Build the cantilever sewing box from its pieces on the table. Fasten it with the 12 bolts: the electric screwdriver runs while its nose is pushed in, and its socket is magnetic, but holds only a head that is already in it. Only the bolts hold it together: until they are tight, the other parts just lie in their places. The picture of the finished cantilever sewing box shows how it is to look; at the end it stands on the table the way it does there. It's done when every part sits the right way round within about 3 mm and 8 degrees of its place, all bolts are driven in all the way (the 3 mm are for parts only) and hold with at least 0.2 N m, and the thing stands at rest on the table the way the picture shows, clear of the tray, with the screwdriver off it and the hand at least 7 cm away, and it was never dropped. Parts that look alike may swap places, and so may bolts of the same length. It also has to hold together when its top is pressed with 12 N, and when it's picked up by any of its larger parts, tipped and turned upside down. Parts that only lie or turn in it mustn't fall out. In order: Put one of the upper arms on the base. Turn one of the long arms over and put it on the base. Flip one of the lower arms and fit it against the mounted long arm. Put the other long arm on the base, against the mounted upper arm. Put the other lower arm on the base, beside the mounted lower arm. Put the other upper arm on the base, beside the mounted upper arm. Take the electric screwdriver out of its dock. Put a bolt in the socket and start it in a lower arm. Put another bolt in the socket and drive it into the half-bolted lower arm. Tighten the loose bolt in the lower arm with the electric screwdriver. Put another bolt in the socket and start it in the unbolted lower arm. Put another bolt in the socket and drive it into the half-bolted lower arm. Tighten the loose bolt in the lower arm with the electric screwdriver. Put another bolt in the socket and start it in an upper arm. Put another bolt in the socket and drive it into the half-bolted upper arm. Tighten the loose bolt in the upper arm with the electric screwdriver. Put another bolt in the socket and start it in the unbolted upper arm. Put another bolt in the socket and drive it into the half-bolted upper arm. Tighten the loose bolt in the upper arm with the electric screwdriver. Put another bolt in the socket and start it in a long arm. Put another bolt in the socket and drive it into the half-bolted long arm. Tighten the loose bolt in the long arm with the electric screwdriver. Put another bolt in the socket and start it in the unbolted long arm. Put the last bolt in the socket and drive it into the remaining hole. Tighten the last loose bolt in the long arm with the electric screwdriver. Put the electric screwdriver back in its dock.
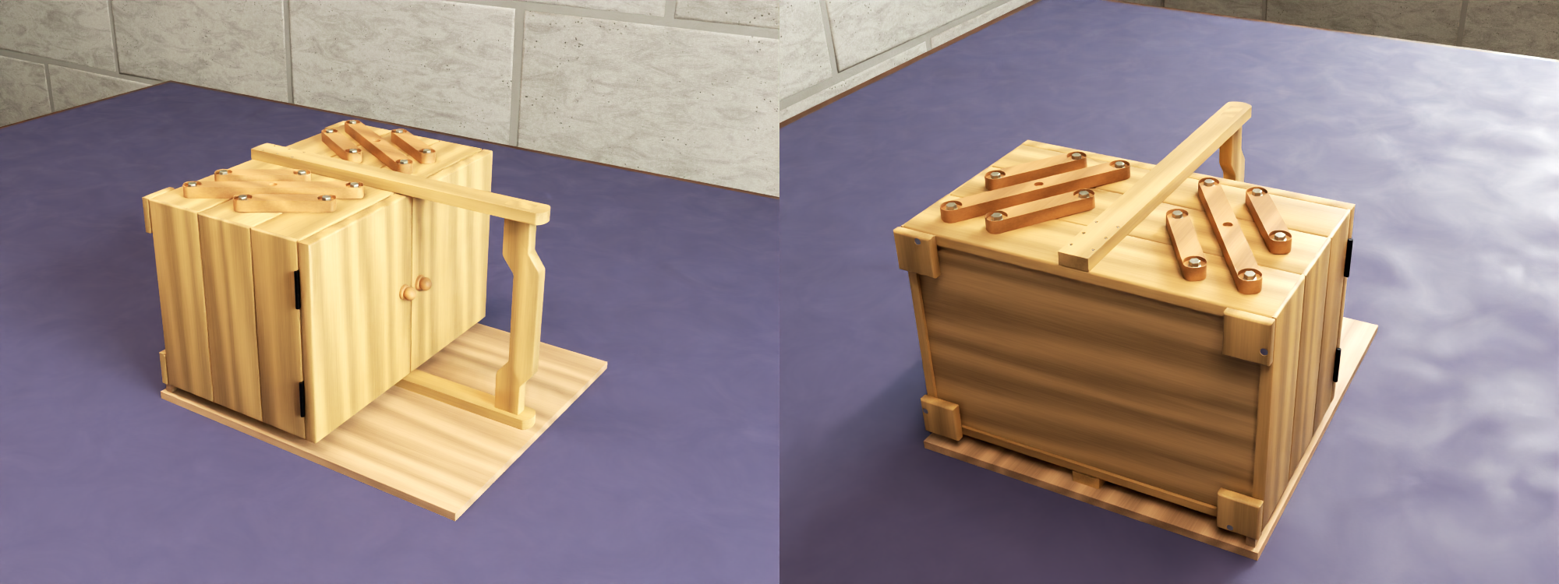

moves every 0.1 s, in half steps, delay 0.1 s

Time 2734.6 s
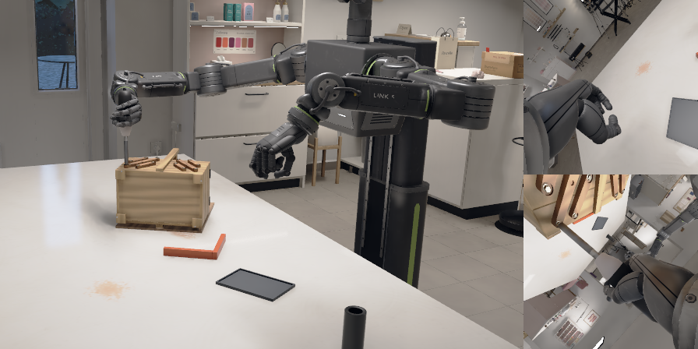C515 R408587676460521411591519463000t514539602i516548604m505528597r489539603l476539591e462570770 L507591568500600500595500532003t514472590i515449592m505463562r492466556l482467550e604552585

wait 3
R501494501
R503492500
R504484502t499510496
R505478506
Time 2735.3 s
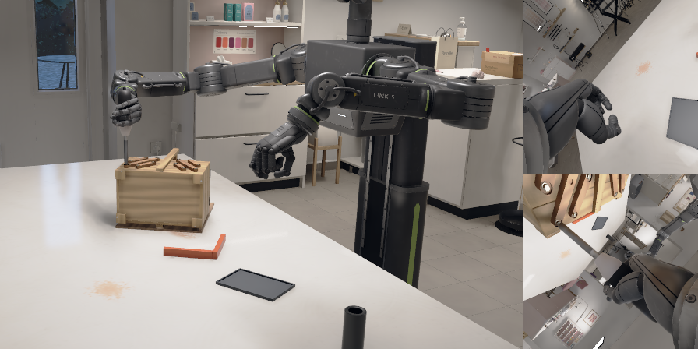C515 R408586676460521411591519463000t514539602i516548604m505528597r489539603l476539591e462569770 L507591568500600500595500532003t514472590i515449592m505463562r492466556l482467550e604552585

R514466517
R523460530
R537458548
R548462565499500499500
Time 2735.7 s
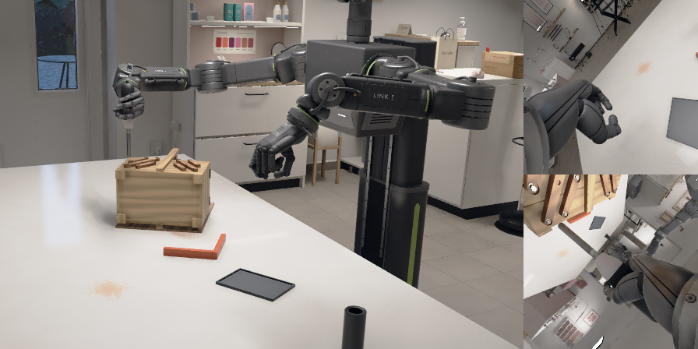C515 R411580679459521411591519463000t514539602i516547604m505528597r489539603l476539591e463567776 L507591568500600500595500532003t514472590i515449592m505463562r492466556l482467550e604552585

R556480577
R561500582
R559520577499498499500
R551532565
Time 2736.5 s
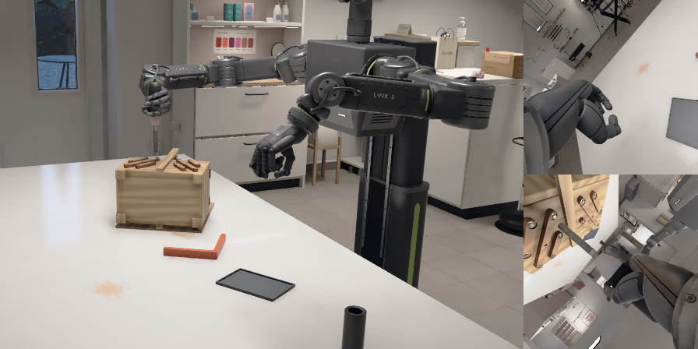C515 R424584698459520411591517463000t514539602i516547604m505528597r489539603l476539591e474566797 L507591568500600500595500532003t514472590i515449592m505463562r492466556l482467550e604552585

hold
hold
hold
hold
hold
Rt498511496
hold
hold
Rt499511496
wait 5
Rl500499499
hold
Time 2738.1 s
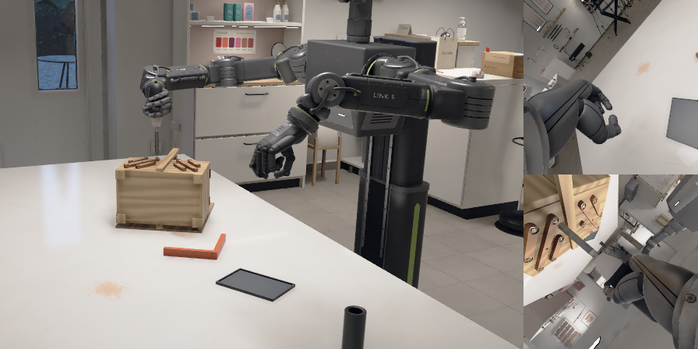C515 R425584699460520411591517463000t513539602i516547604m505528597r489539603l476539591e474566797 L507591568500600500595500532003t514472590i515449592m505463562r492466556l482467550e604552585

hold
hold
Rt498511496
hold
hold
hold
hold
hold
hold
hold
Rl499499500
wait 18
Rm500500499
hold
hold
Rm500500501
hold
hold
R501500501
R501506501
R501508501m500500499
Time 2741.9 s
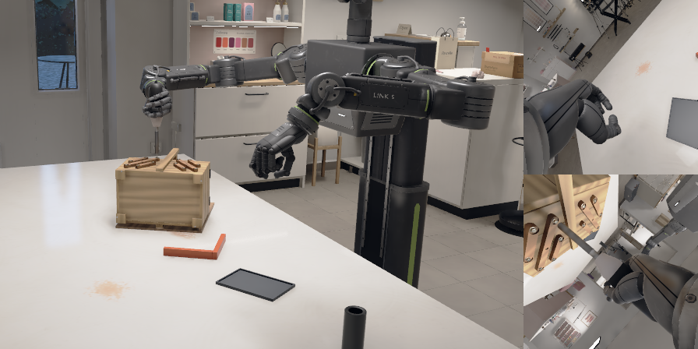C515 R424584699460520411591517463000t513539602i516547604m505528597r489539603l476540591e474566797 L507591568500600500595500532003t514472590i515449592m505463562r492466556l482467550e604552585

R501508501
R501506501
R503506500m500500501
R504504502
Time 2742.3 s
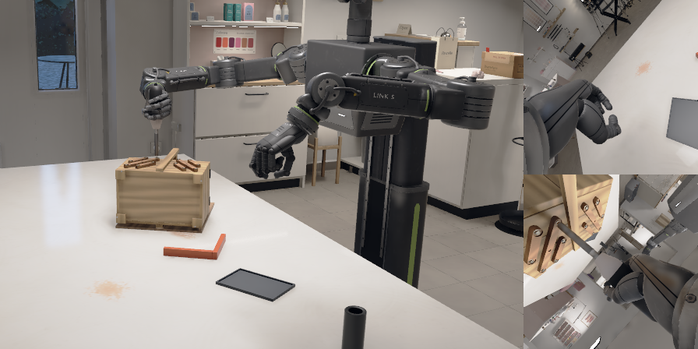C515 R424586699460520411591517463000t513539602i516547604m505528596r489539603l476540591e474567797 L507591568500600500595500532003t514472590i515449592m505463562r492466556l482467550e604552585

R504504502
R503504503
R501506501i501490496
Rm500500499
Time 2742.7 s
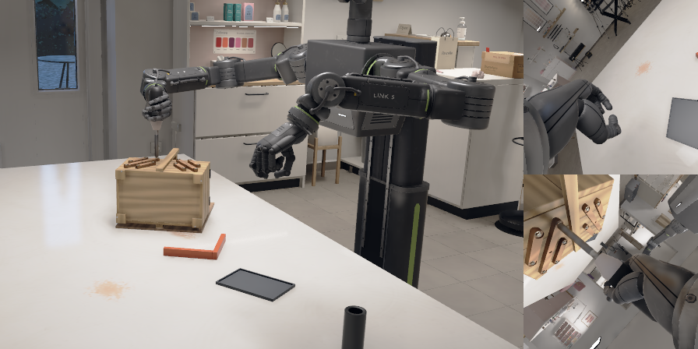C515 R425587699460520411591518463000t513539602i516547604m505528597r489539603l476540591e474567797 L507591568500600500595500532003t514472590i515449592m505463562r492466556l482467550e604552585

hold
hold
hold
Ri499491497m500500501
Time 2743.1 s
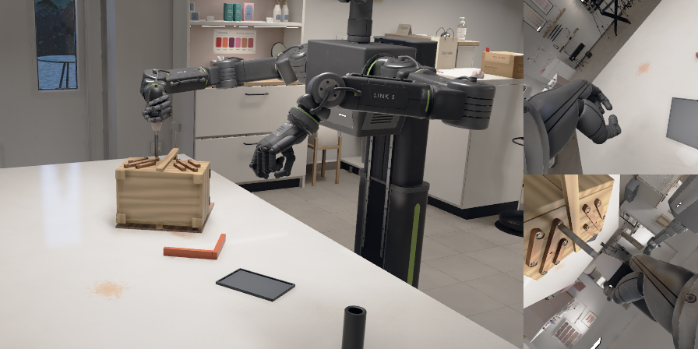C515 R425587698460521411591517463000t513539602i518547604m505528596r489539603l476540591e474567797 L507591568500600500595500532003t514472590i515449592m505463562r492466556l482467550e603553585

hold
Rt498514494i499489496m500499500l500498499
R501504501t499518491i500486494m500498498
R501506501t500519491
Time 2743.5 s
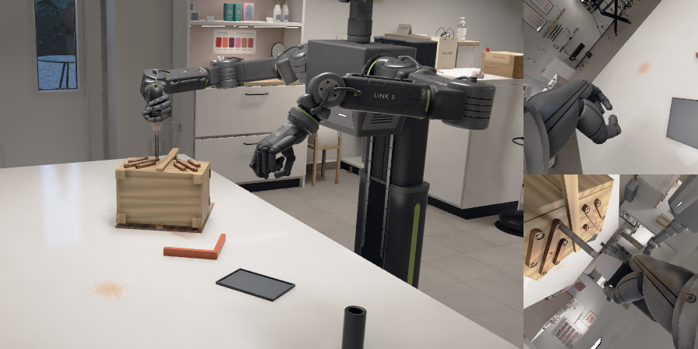C515 R425587698460521411591517463000t513539602i516547604m505528597r489539603l476540591e474567797 L507591568500600500595500532003t514472590i515449592m505463562r492466556l482467550e603553585

R501508501
R500508503t500517492
R500508503
Rl500499500
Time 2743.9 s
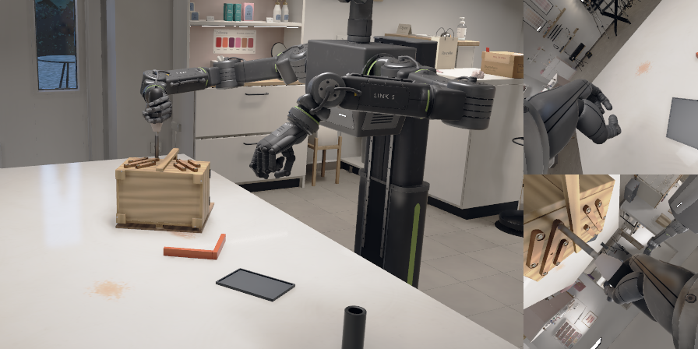C515 R425588698460521411591517463000t513540601i517547604m505527596r489539603l476540591e474568797 L507591568500600500595500532003t514472590i515449592m505463562r492466556l482467550e603553585

hold
hold
hold
hold
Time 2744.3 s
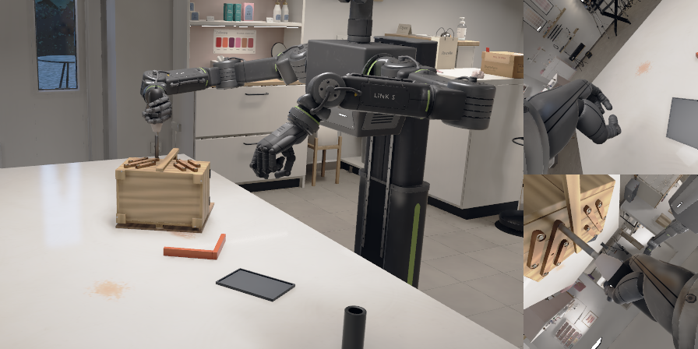C515 R425588698460521411591517463000t513540601i517547604m505527596r489539603l476540591e474568797 L507591568500600500595500532003t514472590i515449592m505463562r492466556l482467550e603553585

Rl501498499
hold
hold
R501504504l500499500
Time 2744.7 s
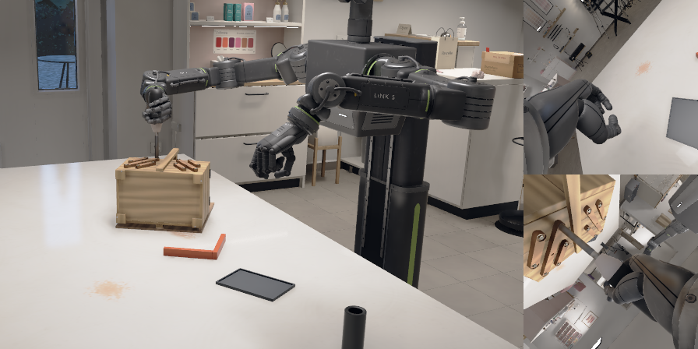C515 R425588698460521411591517463000t513540601i517547604m505527596r489539603l477539590e474568797 L507591568500600500595500532003t514472590i515449592m505463562r492466556l482467550e603553585

hold
hold
R500506503
hold
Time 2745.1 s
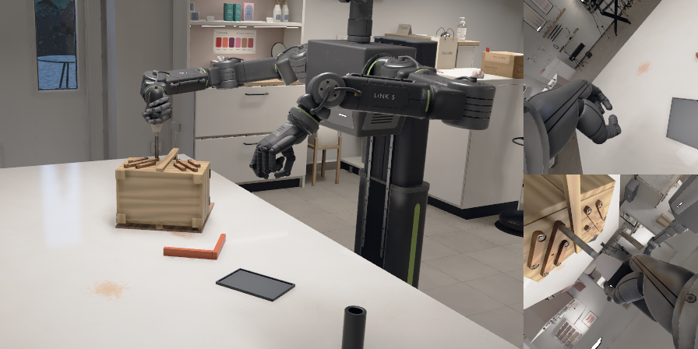C515 R425588698460521411591517463000t513540601i517547604m505527596r489539603l476540591e474568797 L507591568500600500595500532003t514472590i515449592m505463562r492466556l482467550e603553585

hold
hold
hold
hold
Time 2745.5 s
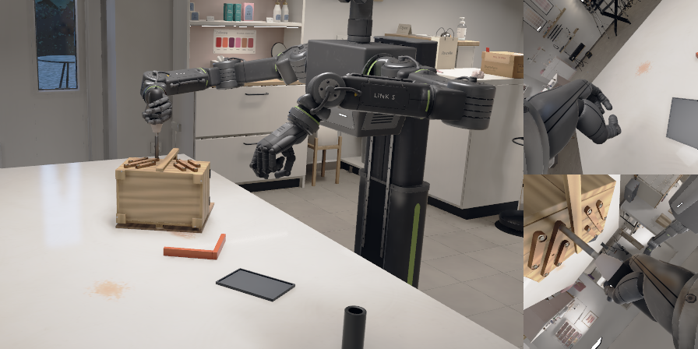C515 R425588698460521411591517463000t513540601i517547604m505527596r489539603l476540591e474568797 L507591568500600500595500532003t514472590i515449592m505463562r492466556l482467550e603553585

hold
hold
R501504501i499486494
Rt501517492
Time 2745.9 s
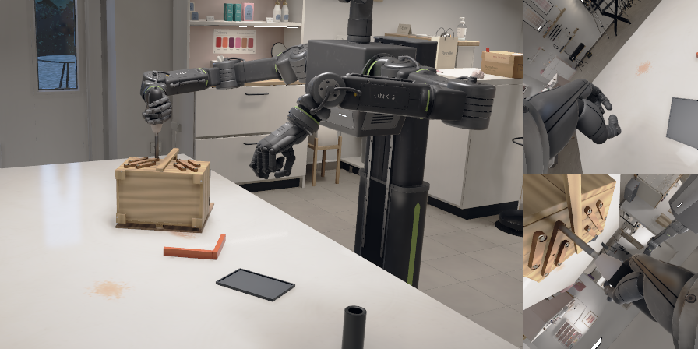C515 R425588698460521411591517463000t513540601i517547604m505527596r489539603l476540591e474568796 L507591568500600500595500532003t514472590i515449592m505463562r492466556l482467550e603553585

hold
Ri501487495
Rt501518491m500499499
hold
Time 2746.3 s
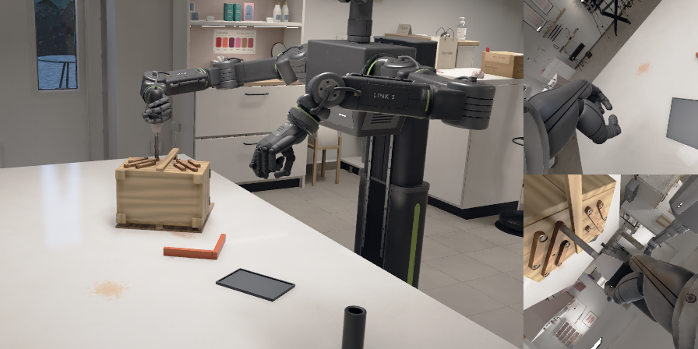C515 R425588698460521411591517463000t513540601i516547604m505527596r489539603l476540591e474568796 L507591568500600500595500532003t514472590i515449592m505463562r492466556l482467550e603553585

R500504503t501517492i500486494
hold
R500504503
hold
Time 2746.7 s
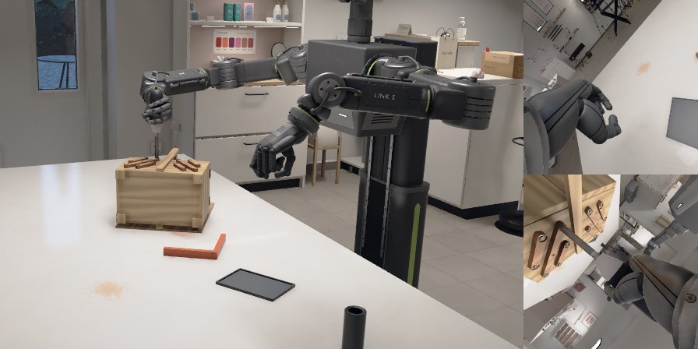C515 R424588698460521411591517463000t513540601i515547604m504528596r489539603l476540591e474568796 L507591568500600500595500532003t514472590i515449592m505463562r492466556l482467550e603553585

R503506503
hold
R501502501m501499500
R501498501
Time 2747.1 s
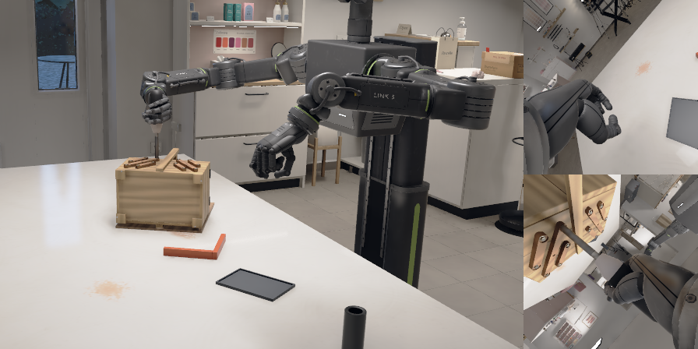C515 R425589698460521411591517463000t513540601i515547604m504528596r489539603l476540591e474568796 L507591568500600500595500532003t514472590i515449592m505463562r492466556l482467550e603553585

R501496501
R501496501t500517492m500498498
Rm500497498
hold
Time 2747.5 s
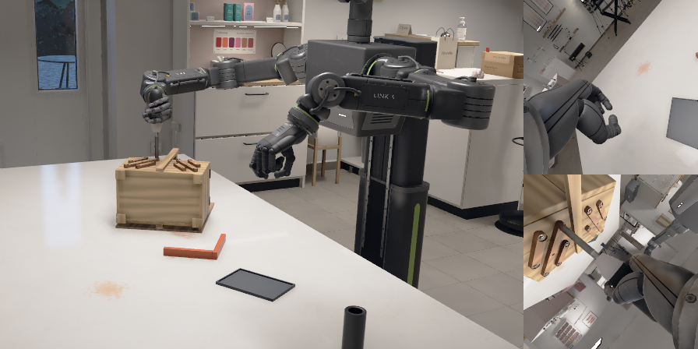C515 R424588698460521411591517463000t513540601i515547604m505527596r489539603l476540591e474568797 L507591568500600500595500532003t514472590i515449592m505463562r492466556l482467550e603553585

Rm500498499
hold
Rl500498499
hold
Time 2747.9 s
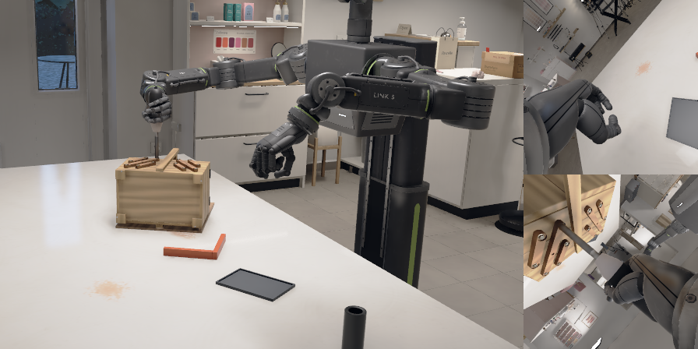C515 R424588698460521411591518463000t513540601i515547604m505527597r489539603l476540591e474568797 L507591568500600500595500532003t514472590i515449592m505463562r492466556l482467550e603552585

R501500501499500499500t500516493i501487495m500499499
R501498501t500514494i501488495l499499500
R501494501t500513495i501488496
R501492501t499512495i501489496
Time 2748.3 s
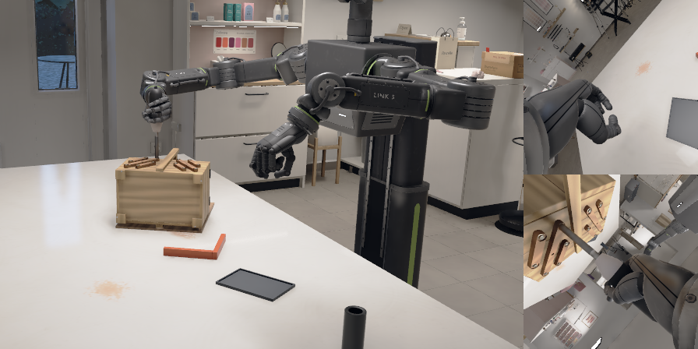C515 R424588698460521411591517463000t513539602i515547604m505527597r489539603l476540591e474568797 L507591568500600500595500532003t514472590i515449592m505463562r492466556l482467550e603553585

R501488501m500500501
Rt499511495i501490496
Rt499511496
Rm500499499l499499500
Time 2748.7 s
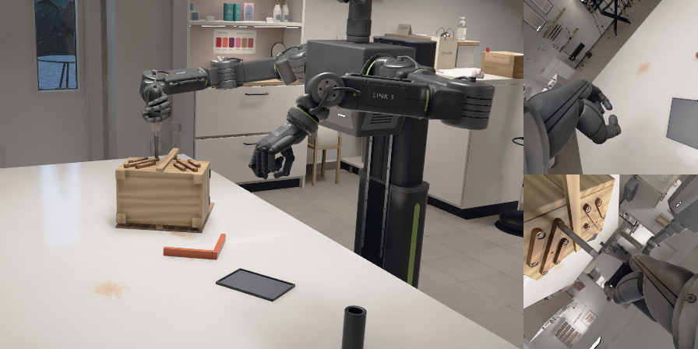C515 R424587698460520411591517463000t513539602i517547604m505528598r489539603l476540591e474567797 L506591568500600500595500532003t514472590i515449592m505463562r492466556l482467550e604552585

hold
hold
hold
Ri500491497
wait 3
Rl500498499
hold
hold
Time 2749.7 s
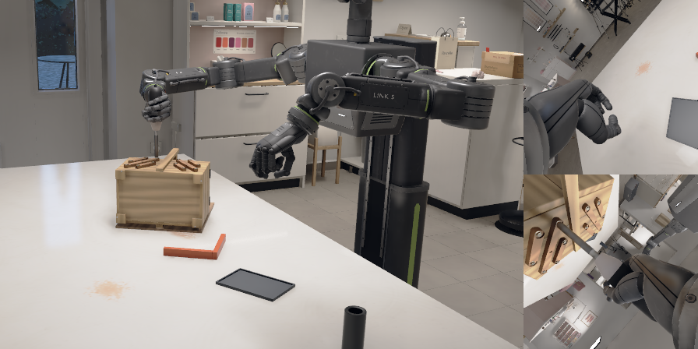C515 R424587698460520411591517463000t513539602i518547604m505527597r489539603l476540591e474567797 L507591568500600500595500532003t514472590i515449592m505463562r492466556l482467550e604552585

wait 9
Rl499499500
hold
hold
hold
hold
Rl500498500
hold
hold
hold
Rl501498499
hold
hold
hold
hold
R504494502
R504490502 L503498503
R503484503i499490496m500501500 L501498504
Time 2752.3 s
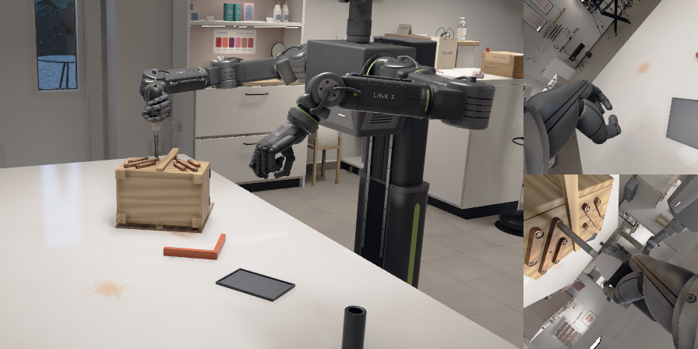C515 R424586698460520411591517463000t513539602i518547604m505527597r489539603l477539591e474567797 L507591568500600500595500532003t514472590i515449592m505463562r492466556l482467550e604552585

R503478503 L503498506
R501464501
R501450501i500491497 L501500504
R503440500l500499500
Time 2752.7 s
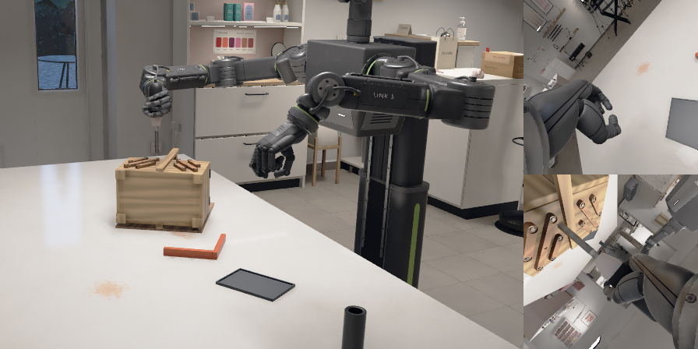C515 R424582699460520411591517463000t513539602i517547604m505528597r489539603l477539591e474566797 L506591569500600500595500532003t514472590i515449592m505463562r492466556l482467550e604552585

R504438502
R504446502
R503458503
R501476501
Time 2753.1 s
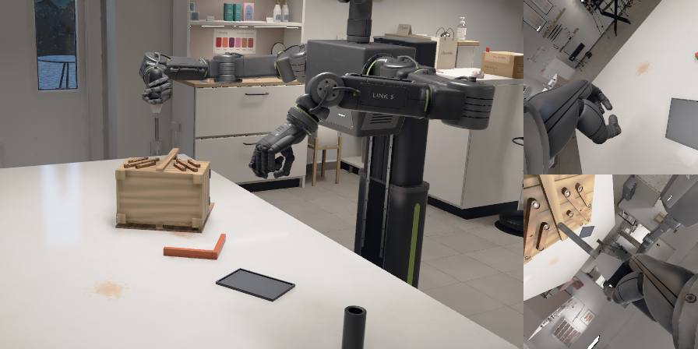C515 R424573699460520411591517463000t514539602i518547604m505528597r489539603l476540591e473563797 L506591569500600500595500532003t514472590i515449592m505463562r492466556l482467550e603553585

Rl501498499
R503494500
hold
hold
hold
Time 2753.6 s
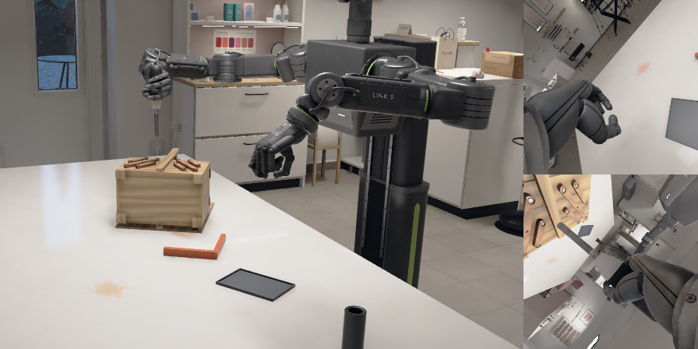C515 R424572698460520411591517463000t513539602i517547604m505528597r489539603l477539591e473563797 L506591569500600500595500532003t514472590i515449592m505463562r492466556l482467550e603553585

hold
hold
Rm500500501
Ri499490497
hold
Ri499490496
hold
hold
hold
hold
Rl500499500
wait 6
Ri500491497
hold
hold
hold
Rl501498499
hold
hold
hold
hold
hold
B499503500
B498509500
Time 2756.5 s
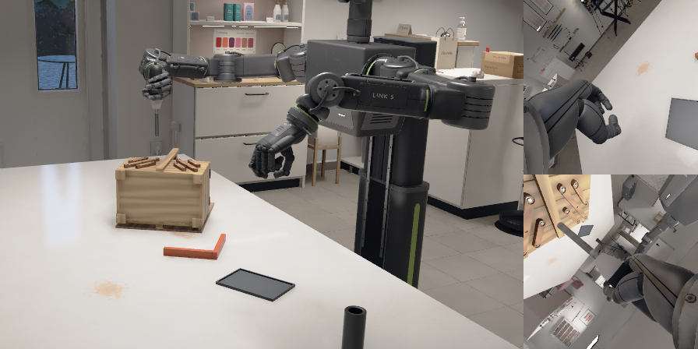C515 R425572698460520411591517463000t514539602i518547604m505528597r489539603l477539591e473563797 L506591569500600500595500532003t514472590i515449592m505463562r492466556l482467550e604553584

B496518500
Rl500499500 L507500496 B493527500
B491536500
B490543500
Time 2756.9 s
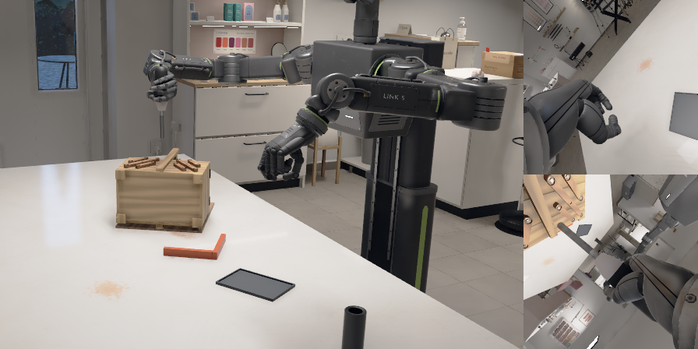C515 R432572690460520411591516463000t514539602i518547604m505528597r489539603l476540591e481563789 L514591561500600499595500532003t514472590i515449592m505463562r492466556l482467550e612552576

B488549500
B486555500
B485559500
B485563500
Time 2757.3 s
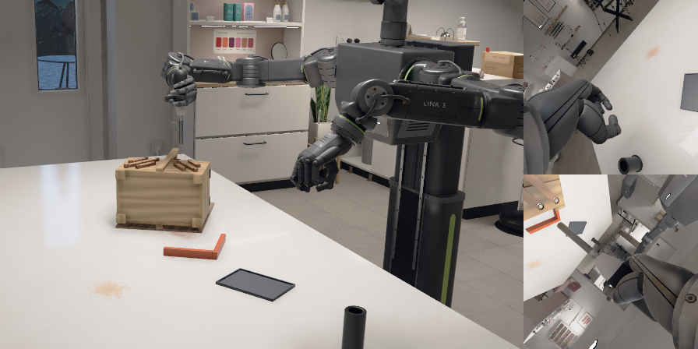C515 R448572673460520411591517463000t514539602i518547604m505528597r489539603l476540591e497563771 L530591543500600499595500532003t514472590i515449592m505463562r492466556l482467550e628553559

B484566500
Rl501498499 B483568500
B483568500
B484566500
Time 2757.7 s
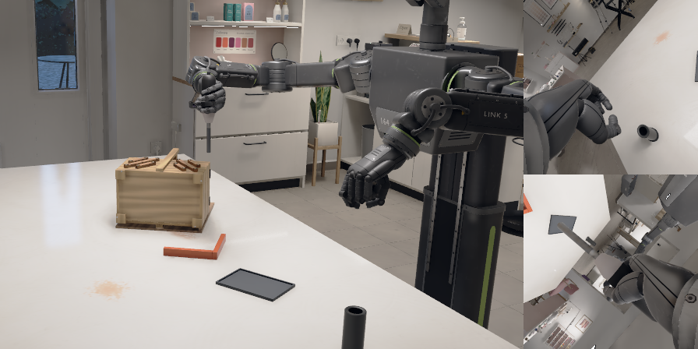C515 R469572650460520411591517463000t514539602i518547604m505528597r489539603l477539591e518563749 L551591520500600500595500532003t514472590i515449592m505463562r492466556l482467550e648553536

B484564500
Rl500499500 B485561500
B486557500
B487552500
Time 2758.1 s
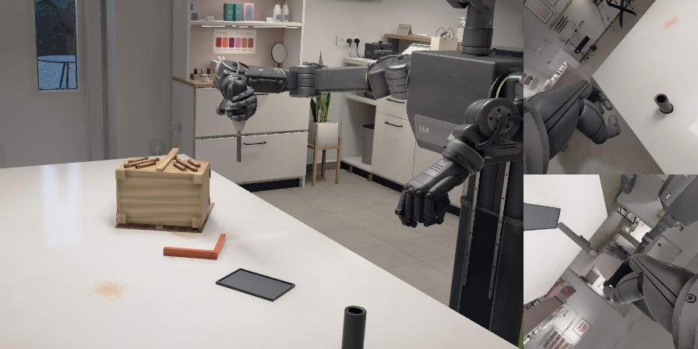C515 R487572629460520411591517463000t514539602i518547604m505528597r489539603l476540591e536563729 L569591500500600500595500532003t514472590i515449592m505463562r492466556l482467550e666553516

B489545500
B491538500
B493531500
B494522500
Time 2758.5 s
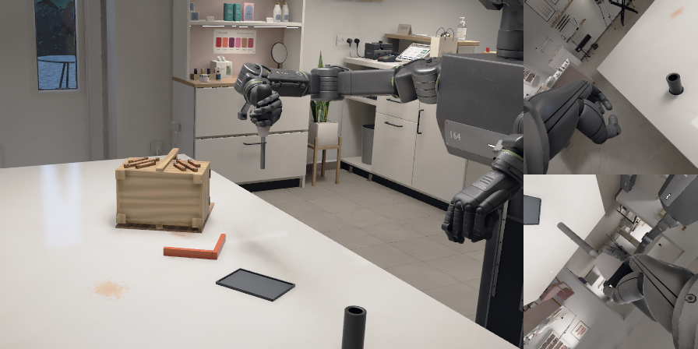C515 R499572616460520411591517463000t514539602i518547604m505528597r489539603l476540591e548563715 L581591487500600500595500532003t514472590i515449592m505463562r492466556l482467550e678553503

B497513500
hold
Rl501498499
hold
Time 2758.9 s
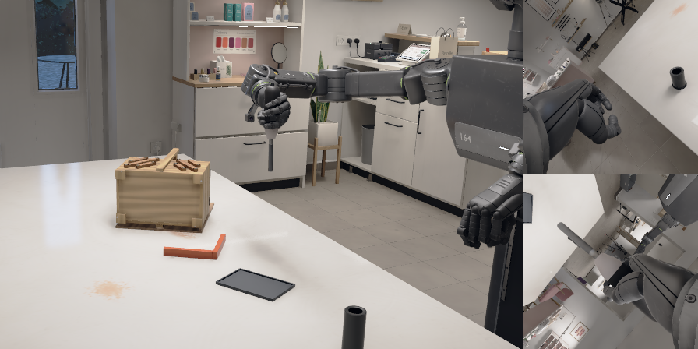C515 R501572614460520411591517463000t514539602i518547604m505528597r489539603l476540591e550563713 L583591484500600500595500532003t514472590i515449592m505463562r492466556l482467550e680553500

hold
hold
Rl500499500
hold
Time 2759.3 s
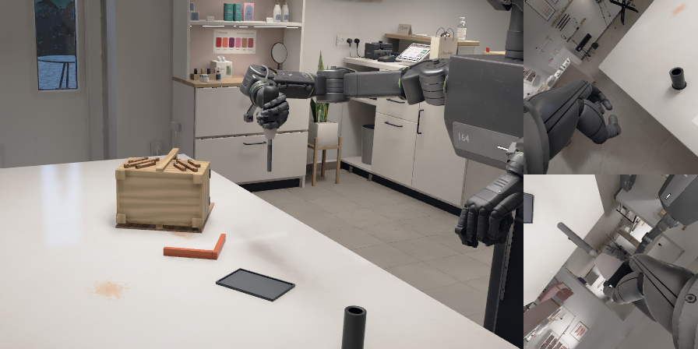C515 R502572614460520411591517463000t514539602i518547604m505528597r489539603l477539591e550563713 L583591484500600500595500532003t514472590i515449592m505463562r492466556l482467550e680553500

hold
hold
hold
hold
hold
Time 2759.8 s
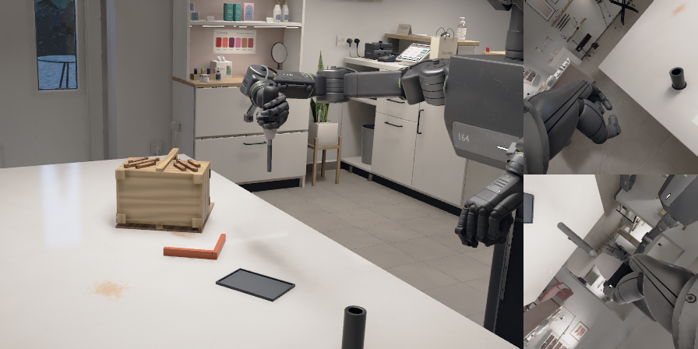C515 R501572614460520411591517463000t514539602i518547604m505528597r489539603l476540591e550563713 L583591485500600500595500532003t514472590i515449592m505463562r492466556l482467550e680553500

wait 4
R503498497
R505500487
R505502470500502500500l501498499
R504508444500506500500
R505514418500508500500
